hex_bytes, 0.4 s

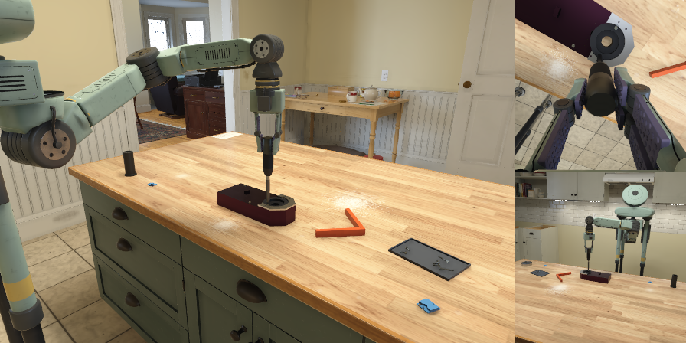R 27 236 919, 1 100 0, 97 -1 -23, 30. Base. Camera 1222, 0 32 95, 100 1 0

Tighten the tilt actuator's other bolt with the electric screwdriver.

97C901756800800800FF4800800800
